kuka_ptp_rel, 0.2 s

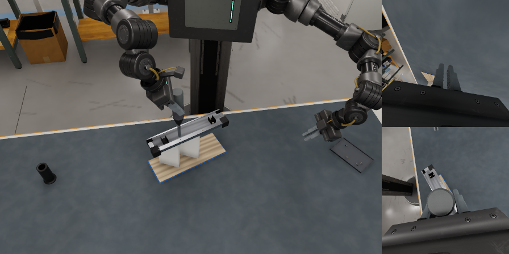R joints 114 14 -106 63 -69 49 45, 613 -70 366, -13 50 -86, 97 26 0, 37. L joints 63 63 -66 82 -80 21 38, 482 413 102, -3 -55 -83, 93 30 -23, 10. Torso joints 720. Base. Camera 1267 30 1099, -62 -6 -78, -10 99 1

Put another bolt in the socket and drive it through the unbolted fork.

R: PTP_REL {A1 0.16, A2 0.06, A3 0.12, A4 0.14, A5 -0.13, A6 0.00, A7 0.06}
R: GRIP(27.2)
L: PTP_REL {A1 7.97, A2 -2.02, A3 -11.54, A4 -5.53, A5 -1.33, A6 1.72, A7 10.32}
L: GRIP(9.9)
SET_torso({t1 -1.3})
